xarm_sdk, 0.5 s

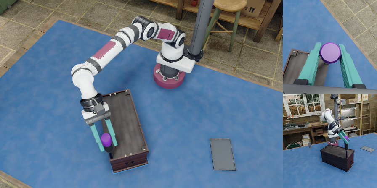R 589 -15 304, 41 48 -78, 77 -64 0, 35. Camera 835 221 1068, -51 -24 -82, -42 91 0
arm.set_servo_cartesian([589.2, -15.0, 304.2, 179.8, -39.2, 50.3])
arm.set_gripper_position(368)

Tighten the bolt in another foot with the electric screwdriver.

arm.set_servo_cartesian([589.5, -15.0, 300.9, 179.6, -39.1, 50.3])
arm.set_gripper_position(262)
